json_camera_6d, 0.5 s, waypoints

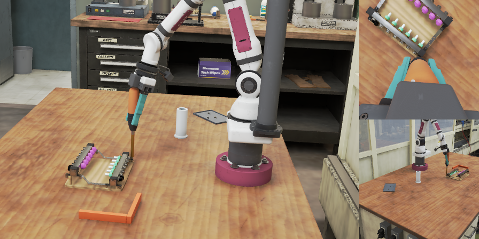R -143 -1 1589, -30 94 16, -48 -30 82, 32. Camera 652, 5 -95 -31
{"arm": {"position": [-0.143, -0.001, 1.589], "rotation": [-0.825, -0.165, -0.541, -0.482, -0.296, 0.825], "gripper": 0.032}}

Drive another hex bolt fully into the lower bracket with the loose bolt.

{"arm": {"position": [-0.139, -0.034, 1.597], "rotation": [-0.849, -0.182, -0.496, -0.432, -0.301, 0.850], "gripper": 0.000}}
